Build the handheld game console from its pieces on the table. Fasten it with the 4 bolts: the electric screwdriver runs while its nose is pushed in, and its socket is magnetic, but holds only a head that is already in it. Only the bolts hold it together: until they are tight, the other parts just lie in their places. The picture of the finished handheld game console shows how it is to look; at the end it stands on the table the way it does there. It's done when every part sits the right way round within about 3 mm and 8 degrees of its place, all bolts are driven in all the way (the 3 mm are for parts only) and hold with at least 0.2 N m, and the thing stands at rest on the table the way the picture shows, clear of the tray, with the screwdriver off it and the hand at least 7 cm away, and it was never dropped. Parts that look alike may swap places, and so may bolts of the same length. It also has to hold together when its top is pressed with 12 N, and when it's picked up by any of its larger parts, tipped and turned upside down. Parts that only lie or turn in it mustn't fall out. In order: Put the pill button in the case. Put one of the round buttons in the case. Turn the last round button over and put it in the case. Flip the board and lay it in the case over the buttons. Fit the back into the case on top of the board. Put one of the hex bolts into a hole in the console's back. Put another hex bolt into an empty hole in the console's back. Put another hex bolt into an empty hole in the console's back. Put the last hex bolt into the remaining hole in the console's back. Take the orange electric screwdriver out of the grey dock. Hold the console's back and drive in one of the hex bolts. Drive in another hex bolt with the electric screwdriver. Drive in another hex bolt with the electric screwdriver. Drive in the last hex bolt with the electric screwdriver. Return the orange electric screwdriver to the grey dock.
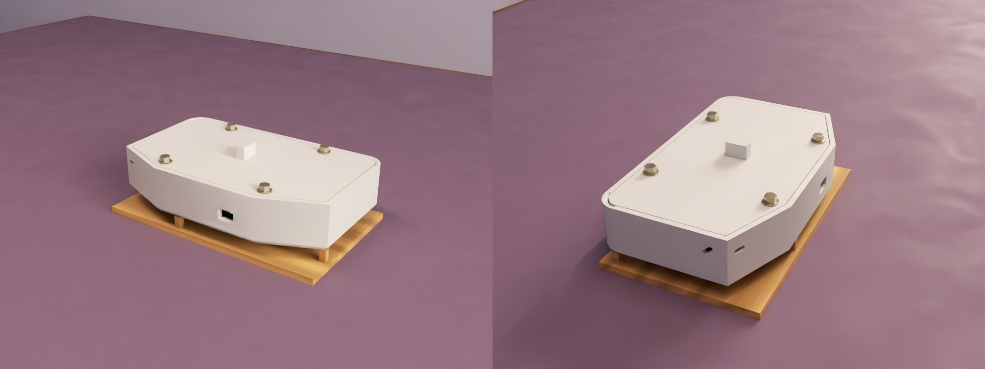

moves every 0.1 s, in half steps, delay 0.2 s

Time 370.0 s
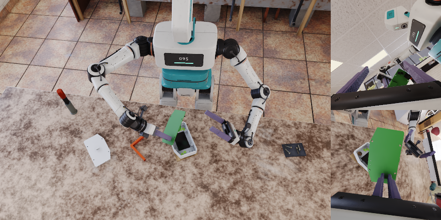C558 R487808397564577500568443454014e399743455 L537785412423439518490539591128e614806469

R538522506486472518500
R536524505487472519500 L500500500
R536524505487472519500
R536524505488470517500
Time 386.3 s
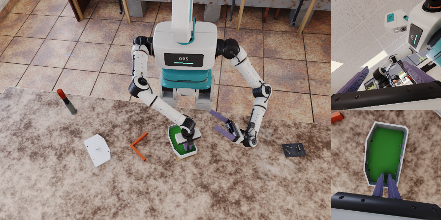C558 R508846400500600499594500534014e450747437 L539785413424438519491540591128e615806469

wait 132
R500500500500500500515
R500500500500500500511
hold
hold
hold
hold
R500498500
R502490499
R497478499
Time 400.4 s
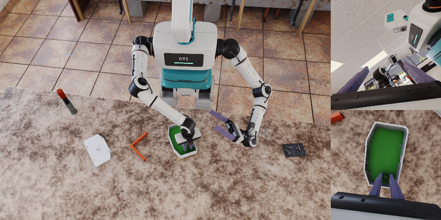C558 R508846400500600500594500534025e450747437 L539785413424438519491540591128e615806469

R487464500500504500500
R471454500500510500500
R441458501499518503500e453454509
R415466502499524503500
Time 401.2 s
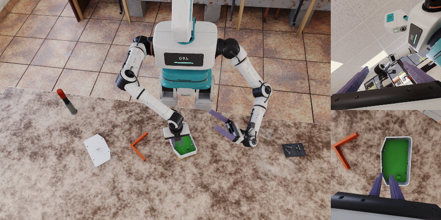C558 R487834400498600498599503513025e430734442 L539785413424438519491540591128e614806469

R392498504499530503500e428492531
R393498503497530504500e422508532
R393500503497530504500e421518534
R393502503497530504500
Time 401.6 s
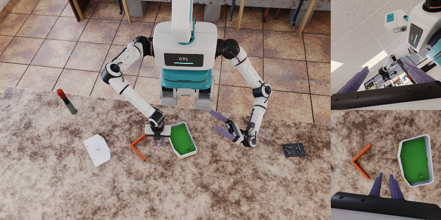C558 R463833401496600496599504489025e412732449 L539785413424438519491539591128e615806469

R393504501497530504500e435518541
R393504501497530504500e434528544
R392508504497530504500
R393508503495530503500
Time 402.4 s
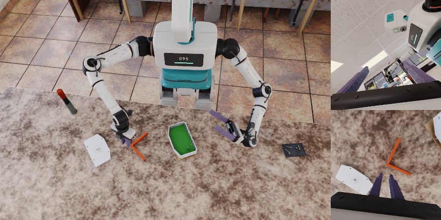C558 R415835402490599494583505445025e385742469 L539785413424438519491539591128e615806469

R394516501495530503500
R394522501495530503500
R402528502495528503500e484530523
R412530501494526501500 Le499498498
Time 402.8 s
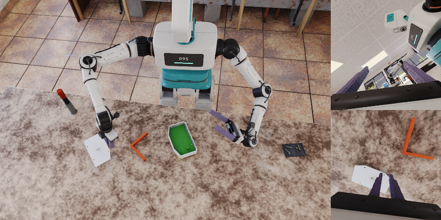C558 R391839403487599492568503427025e380746476 L539785413424438519491540591128e615806469

R438528500496520500500
R465520501496512502500
R485512500
hold
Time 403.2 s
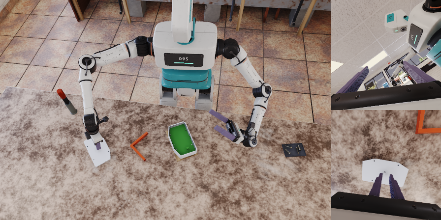C558 R375845403486599491554500416025e378750478 L539785413424438519491540591128e615806469

hold
hold
hold
hold
hold
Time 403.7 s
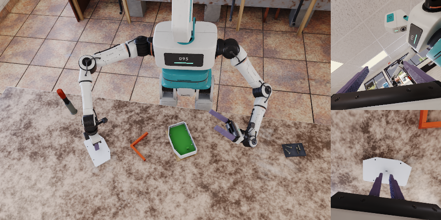C558 R374846403485598491554500416025e378750479 L539785413424438519491540591128e615806469

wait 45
R500502500
R500506500
R500512500
R500522500
R500528500
R500524500
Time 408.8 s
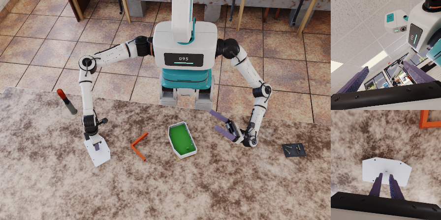C558 R374848403485598491554500416025e379751478 L539785413424438519491540591128e615806469

R500516500
R500508500
R502504499
hold
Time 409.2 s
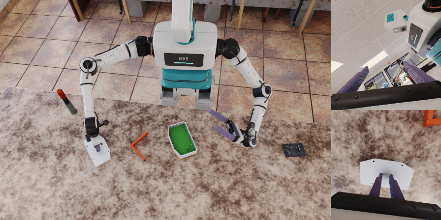C558 R374852403485598491554500416025e379753477 L539785413424438519491540591128e615806469

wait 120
R500500500500500500476
hold
hold
hold
hold
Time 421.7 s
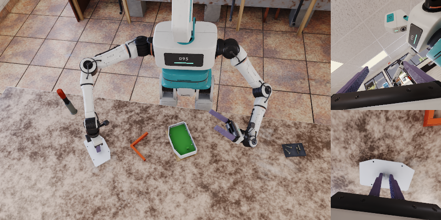C558 R374853403485598491554500416025e379753477 L539785413424438519491540591128e615806469

hold
hold
R500494500 L502498504502502499500
R500486500 L503498507506506495490
R502472499499504498500 L509498515511510486500
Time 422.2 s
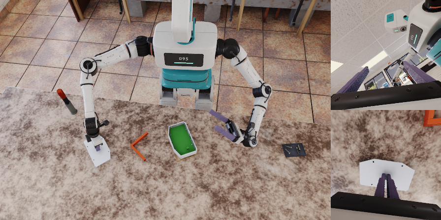C558 R374853403485598491554500416008e379753477 L539785413424438519491539591128e615806469

R505458502499510498500 L516500526515514480482
R512452503498520496500 L521504532518516476500
R519452502498530496500 L524510533521516475482
R528458503497536495500 L525514530523514474500
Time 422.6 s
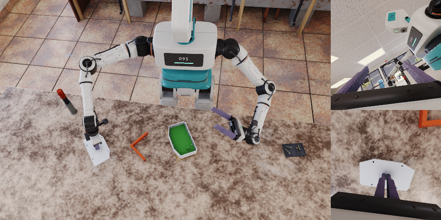C558 R375846403486599491549499413008e378750479 L542785417418446520503531595111e623799473

R535462504497536495500 L527516529523514474492
R539468504497536495500 L529516529523514474500
R544472504497536495500 L532516527523514474493
R546476505497536495500 L533520524523512474500
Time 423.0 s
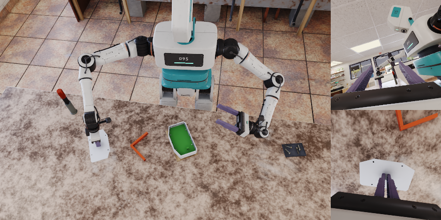C558 R381837404487599492523496403008e378747480 L547788424411460521518511598094e632789478

R546478505499538494500 L532520522523510474492
R548480504499538494500 L533520520523510474500
R551482505498536496500 L534522517525508473492
R551484505498536496500 L535522514525506473500
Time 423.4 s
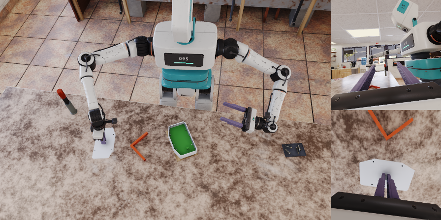C558 R392831405489599494494494400008e379745479 L555793429406474523526488596079e637780482

R549484506499538494500 L537522514525506473492
R551486505499538494500e509486487 L538522511525504473500
R551488505498536496500 L538524511525502473492
R553488504498536496500 L539524508525502473500
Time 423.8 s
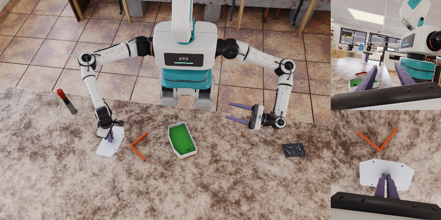C558 R403828406491600496466493406008e381743476 L563798433403490524526464590063e640772485

R553488504500538496500 L538522506525500473492
R551490505500538496500 L538522506527498472500
R551492505500536496500 L539524504527498472492
R553492504500536496500 L540524501526498475500
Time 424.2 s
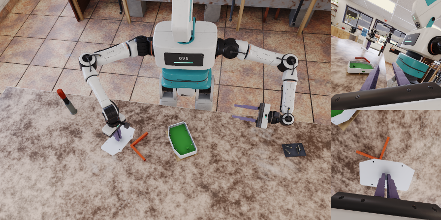C558 R414826407493600498440494420008e383741472 L572803435403506523516443580047e642766487

R550492503500538496500 L539522499526496475493
R551492505499538498500e519486480 L539522499525494473500
R554494506501536497500 L539524499524492471492
R553494504501536497500 L540524497525492473500
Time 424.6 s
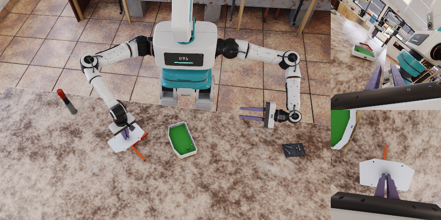C558 R425824407495600499420496440008e387739468 L581808435405521523500425567033e643763488

R553494504501538497500 L541524494523490474494
R554494506501538497500 L540524492523488474500
R554494506501538497500 L541522494523488474500
R553496504501538497500 L540522492522488472500
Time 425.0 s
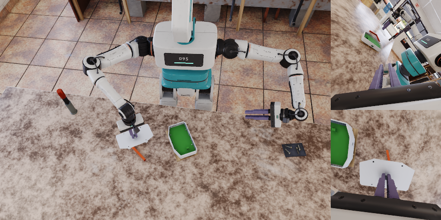C558 R437823408497600501406497466008e392738463 L590814434409536522479416551019e643761489

R553498504501536497500e526488479 L541524490522486472500
R552498507501536497500 L541524490523484474500
R551498505501538497500 L541522488521484475503
R553498504502538499500 L541522488519484474500
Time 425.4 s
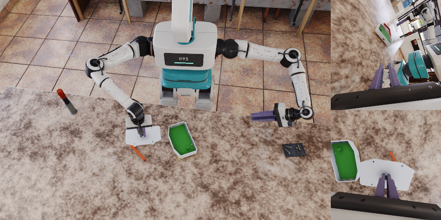C558 R449822410499600502400499494008e397736458 L599819432416550520457416532019e643761488

R551498505502536499500 L542522487519482474500
R551498505502536499500 L542522485519480474500
R554500506504538498500 L539522484519478474503
R553500504504538498500 L541522483517478475495
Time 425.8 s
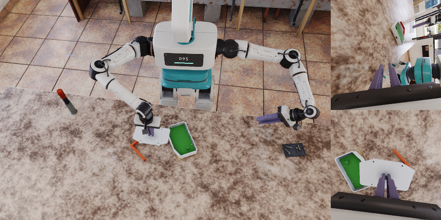C558 R460822411500600503403500523008e404734453 L609823429425563518438423512021e643762487

R553502504502538499500 L542522485517478475500
R554502506502536499500 L541522483515478475500
R554502506502536499500e538490482 L542520481515476475505
R553504504502538499500 L540520481515474475500
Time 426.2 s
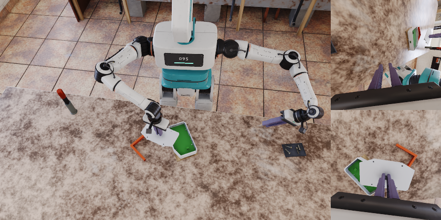C558 R472823412502600505413499550008e412734449 L618828426435575516424436490021e642763486

R553504504504538498500 L540520481513474476500
R551506505504536498500 L540522481511474475500
R550508503504536500500 L541520479511474475500
R548514504504538500500 L538520478509472476500
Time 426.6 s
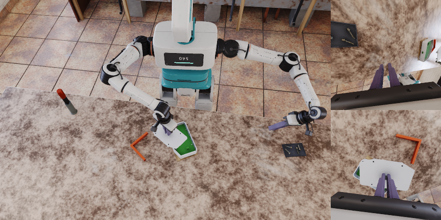C558 R484824413505600507431498573008e420733445 L627833421447584513418453468017e642764484

R546520505504538500500 L538520478509472476500
R537524505503534501500 L538518478507472477500
R529530502503528501500 L536518477506472480500
R521532501502520499500 L527514483505478482500
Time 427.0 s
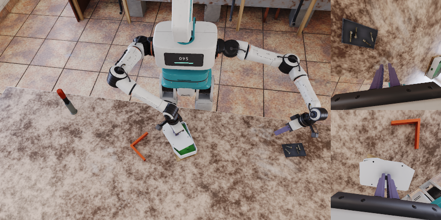C558 R494828414506599508455495589008e429734442 L635837417461592510420471448017e641765481

R512530501502510499500 L519508489503486488500
R504518500 L511504495
R500510500 L504502498499498498500
hold
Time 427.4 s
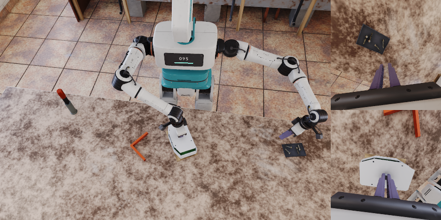C558 R498834414507599509467494594008e432738440 L641840413470595507426482436017e640766479

hold
hold
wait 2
R500500500500502500500
hold
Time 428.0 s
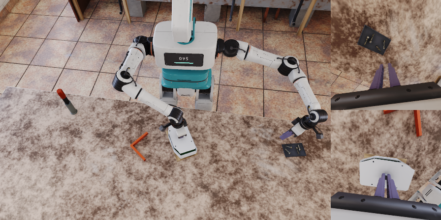C558 R498835414507599509466494594008e432738440 L641840413470595507426482435017e640766480

hold
hold
hold
hold
hold
R500498500
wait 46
R500500500
R500504500
R502508499
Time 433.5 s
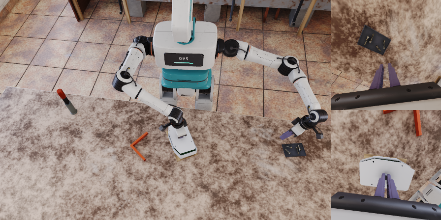C558 R498835414507599509467494594008e432738440 L641840413470595507426482435017e640766480

R502510499
R502510499
R502510499
R502510499
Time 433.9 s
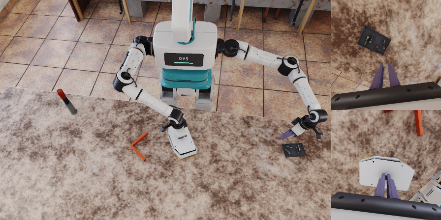C558 R498838414507599509467494594008e432739440 L641840413470595507426482435017e640766480

R500508500
R501506497
R503502496499498498500
R503500496
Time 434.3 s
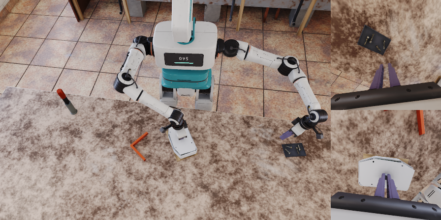C558 R499840414507599509467494594008e433741439 L641840413470595507426482435017e640766480

R502502499498500496500
R502504499497502495500
R502504499497500495500
R501504497497500495500
